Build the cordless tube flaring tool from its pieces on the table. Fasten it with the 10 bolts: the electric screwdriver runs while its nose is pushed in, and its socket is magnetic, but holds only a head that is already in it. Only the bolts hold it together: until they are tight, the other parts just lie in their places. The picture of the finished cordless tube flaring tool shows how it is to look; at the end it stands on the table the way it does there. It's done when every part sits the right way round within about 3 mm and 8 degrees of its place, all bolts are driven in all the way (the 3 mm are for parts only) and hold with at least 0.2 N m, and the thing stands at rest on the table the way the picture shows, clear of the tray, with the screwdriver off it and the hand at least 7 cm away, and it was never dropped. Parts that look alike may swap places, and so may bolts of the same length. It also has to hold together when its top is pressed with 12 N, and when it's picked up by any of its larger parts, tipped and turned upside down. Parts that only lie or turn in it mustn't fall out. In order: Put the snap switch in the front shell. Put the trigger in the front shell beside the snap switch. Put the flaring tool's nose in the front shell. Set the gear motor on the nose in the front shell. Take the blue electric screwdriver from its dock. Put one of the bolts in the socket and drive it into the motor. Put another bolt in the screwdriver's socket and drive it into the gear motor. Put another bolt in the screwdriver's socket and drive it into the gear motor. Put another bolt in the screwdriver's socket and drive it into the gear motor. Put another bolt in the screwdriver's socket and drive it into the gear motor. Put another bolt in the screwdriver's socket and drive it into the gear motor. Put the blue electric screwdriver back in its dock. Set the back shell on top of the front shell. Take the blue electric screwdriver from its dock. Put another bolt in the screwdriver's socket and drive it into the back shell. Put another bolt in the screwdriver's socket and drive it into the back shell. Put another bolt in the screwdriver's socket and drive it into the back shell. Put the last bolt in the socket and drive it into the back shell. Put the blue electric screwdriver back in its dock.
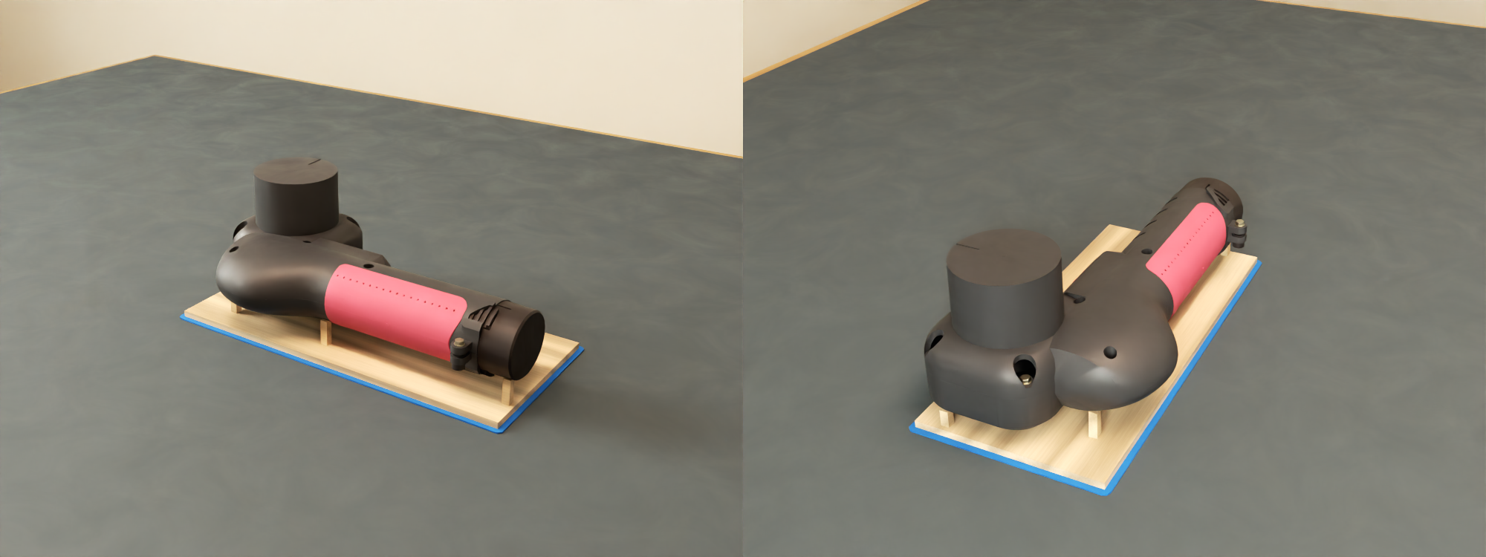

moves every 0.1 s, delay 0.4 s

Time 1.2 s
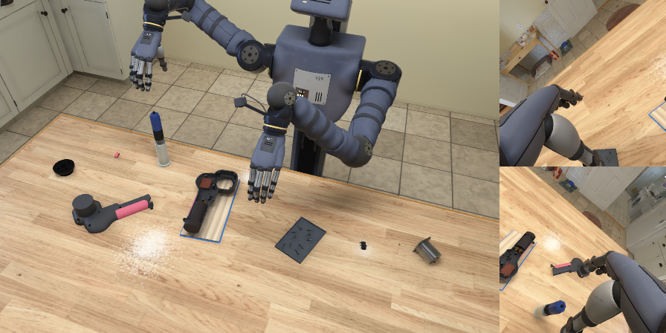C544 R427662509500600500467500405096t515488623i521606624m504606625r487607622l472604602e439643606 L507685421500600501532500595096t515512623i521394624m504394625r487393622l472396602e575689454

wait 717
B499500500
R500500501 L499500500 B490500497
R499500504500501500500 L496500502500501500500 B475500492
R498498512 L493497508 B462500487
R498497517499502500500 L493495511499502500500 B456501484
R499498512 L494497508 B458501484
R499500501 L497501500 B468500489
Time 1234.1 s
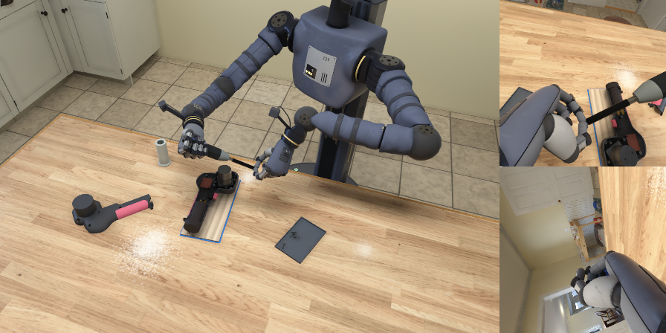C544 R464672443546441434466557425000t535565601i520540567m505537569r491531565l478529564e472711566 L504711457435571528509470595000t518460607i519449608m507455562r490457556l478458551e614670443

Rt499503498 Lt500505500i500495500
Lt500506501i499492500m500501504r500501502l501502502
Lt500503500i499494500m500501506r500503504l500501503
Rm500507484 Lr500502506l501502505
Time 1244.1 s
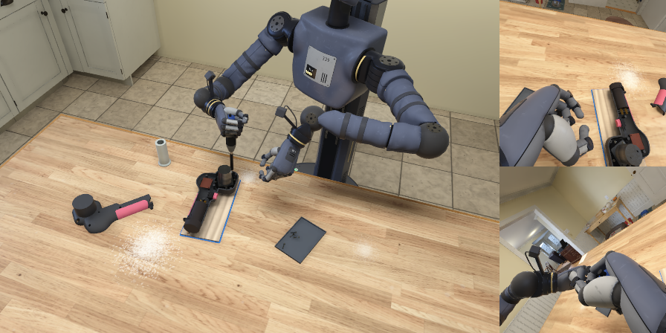C544 R500688483596506472473493404000t535565602i520540567m505537569r491531565l479529564e472725590 L508710456435571528509470595004t518467606i518439608m506457574r490460566l479461560e618669444

Rl499510486
hold
hold
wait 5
Rl500511485
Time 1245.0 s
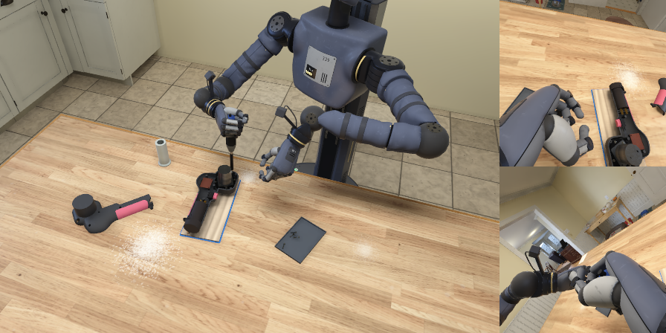C544 R500688483596506472473493404000t535565602i520540567m506537569r491531565l478529564e472725590 L508710456435571528509470595004t518467606i518439608m506457574r490460566l479461560e618669444

Rm500507483
hold
hold
hold
hold
Rt499502499
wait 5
Rt499503498
hold
hold
hold
hold
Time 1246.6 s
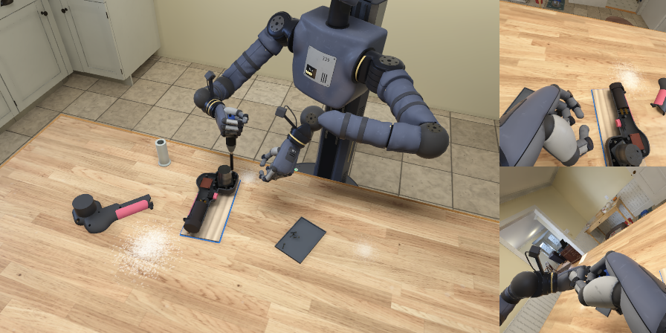C544 R500688483596506472473493404000t535565602i520540567m506537569r491531565l478529564e472725590 L508710456435571528509470595004t518467606i518439608m506457574r490460566l479461560e618669444

hold
R498500499
R497501498i501506487
R496502498
R496502499
hold
Ri500506487
R501499500
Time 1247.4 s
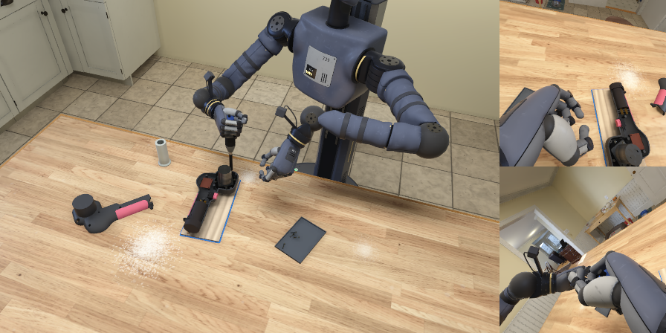C544 R499688482596506472473493404000t535565602i521540567m506537569r491531565l479529564e472725589 L508710456435571528509470595004t518467606i518439608m506457574r490460566l479461560e618669444

hold
hold
hold
Ri499506487
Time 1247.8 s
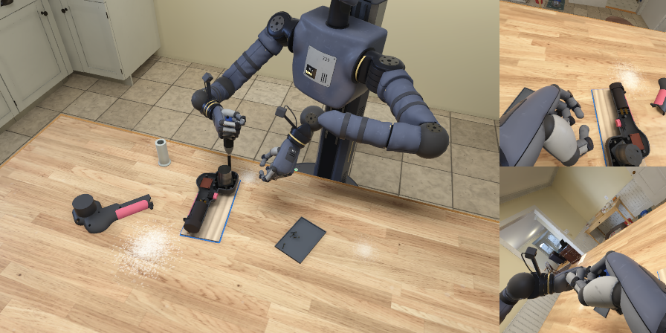C544 R499689482596506472473493404000t535565602i521540567m506537569r491531565l479529564e472725589 L508710456435571528509470595004t518467606i518439608m506457574r490460566l479461560e618669444

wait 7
Rm499507484
hold
hold
hold
hold
hold
Rm500507484l500511485
hold
hold
hold
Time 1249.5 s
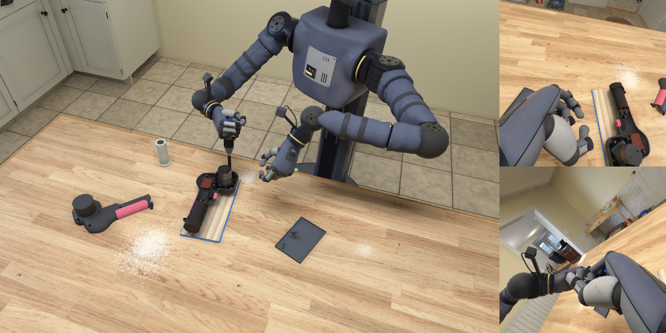C544 R499689482596506472473493404000t535565602i520540567m505537569r491531565l478529564e472725589 L508710456435571528509470595004t518467606i518439608m506457574r490460566l479461560e618669444

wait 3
R500500501
R500501501
R499502500
R499502500
R500501500
R501500501l500510485
hold
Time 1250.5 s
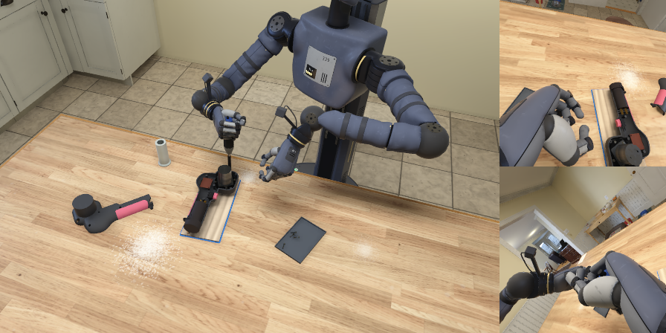C544 R498689482596506472473493404000t535565602i520540567m505537569r491531565l479529564e472725589 L508710456435571528509470595004t518467606i518439608m506457574r490460566l479461560e618669444

R501500502
R500500501
R499500501r498511490
R498500500
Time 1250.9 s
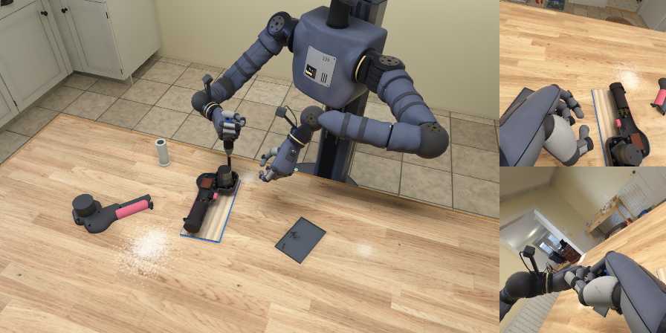C544 R498690482596506472473493404000t535565602i520540567m505537569r491531565l479529564e473726589 L508710456435571528509470595004t518467606i518439608m506457574r490460566l479461560e618669444

R498500499
R500500498
R502501498
R502501500
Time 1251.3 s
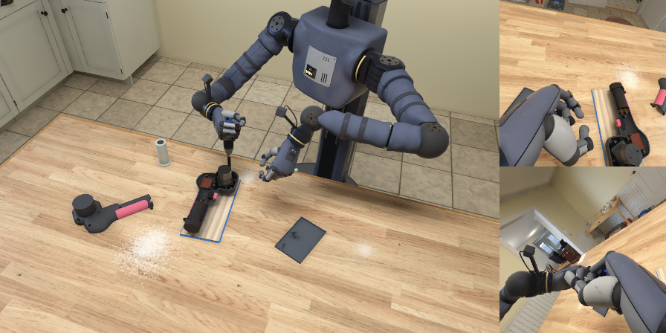C544 R498690482596506472473493404000t535565602i520540567m505537569r491531565l479529564e473726590 L508710456435571528509470595004t518467606i518439608m506457574r490460566l479461560e618669444

R502501501i499506487
R501501502
R500501503
R498501502m500507483l499510486
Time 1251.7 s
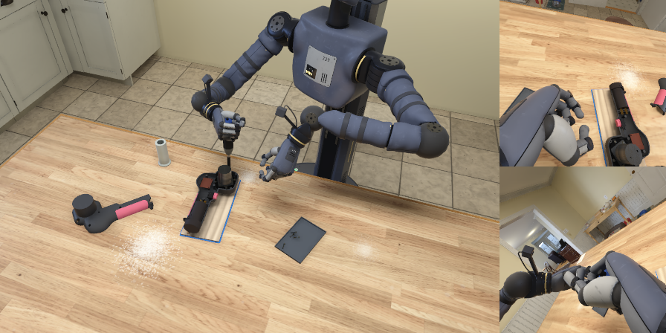C544 R498690482596507472472493404000t535565602i520540567m505537569r491530565l479529564e472725589 L508710456435571528509470595004t518467606i518439608m506457574r490460566l479461560e618669444

R497501500
R498502499r499512490
R500502498
hold
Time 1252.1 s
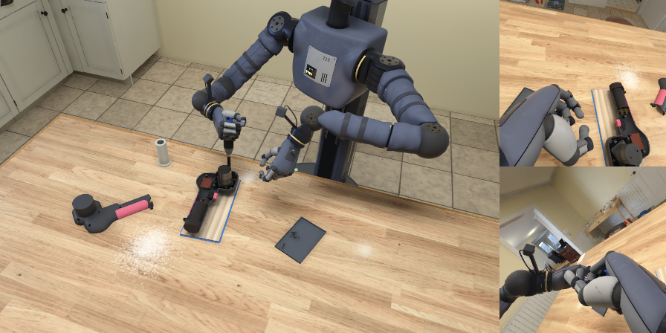C544 R499691483596507472473492404000t535565602i520540567m505537569r491531565l479529564e473726590 L508710456435571528509470595004t518467606i518439608m506457574r490460566l479461560e618669444

R500502499
Rl500511486
hold
hold
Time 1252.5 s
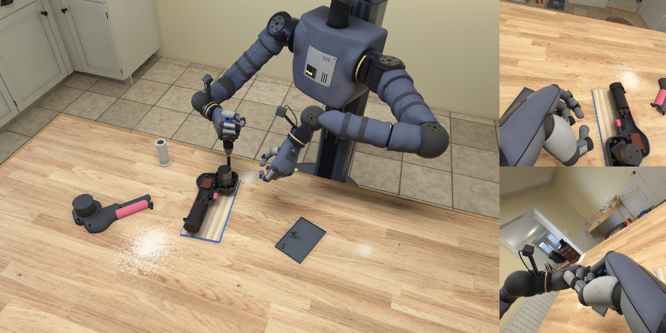C544 R498691482596507472473493404000t535565602i520540567m505537569r491531565l478529564e473726590 L508710456435571528509470595004t518467606i518439608m506457574r490460566l479461560e618669444

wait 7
Rr499512491
Rl500510485
Rm500507484
hold
hold
hold
Rr499511490
hold
Rt499504498
hold
hold
hold
Rt499503498
hold
hold
hold
hold
R500500500
R500497500
R500495500e498497501
R501495500
R501495501
